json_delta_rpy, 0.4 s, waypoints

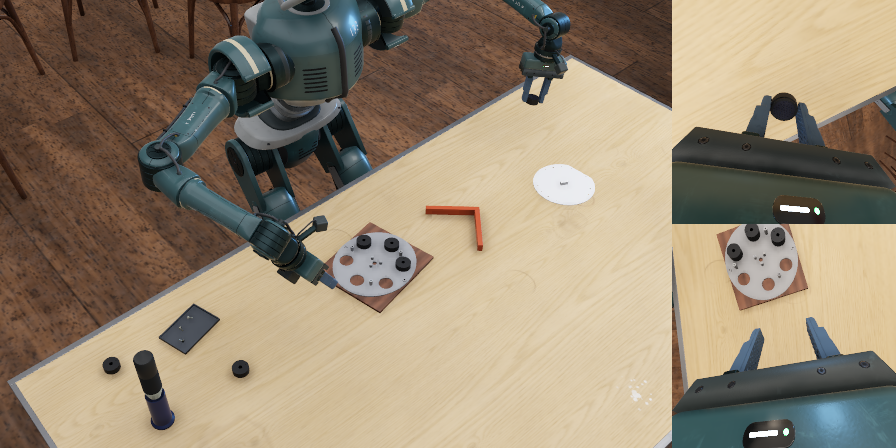R 487 -342 157, 0 52 -85, 99 10 6, 60. L 309 535 86, 0 -18 -98, -61 -78 15, 35. Base. Camera 1399 -1004 1432, -56 43 -71, 63 77 -2

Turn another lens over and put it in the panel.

{"right": {"position": {"x": 4.9, "y": 102.4, "z": 15.9}, "rotation": {"roll": 24.0, "pitch": -4.1, "yaw": 3.2}}, "left": {"position": {"x": 40.0, "y": -113.1, "z": 21.2}, "rotation": {"roll": -16.8, "pitch": 1.7, "yaw": 3.4}, "grip": 0.23}, "base": {"forward": -0.1, "left": -0.2, "turn_left": 0.0}}
